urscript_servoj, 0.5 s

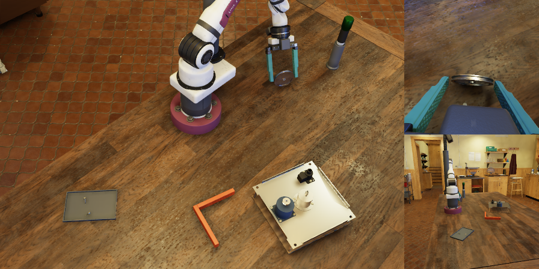R joints -91 46 107 -53 61 134, 108 326 801, 48 -27 -83, -50 -87 -1, 80. Camera 673 -657 1880, -42 44 -79, 70 71 2
servoj([-1.5927, 0.7955, 1.8655, -0.9283, 1.0705, 2.3347])
rq_move(0)

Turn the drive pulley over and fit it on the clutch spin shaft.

servoj([-1.1632, 0.5710, 2.1122, 0.0875, 0.5384, 1.3486])
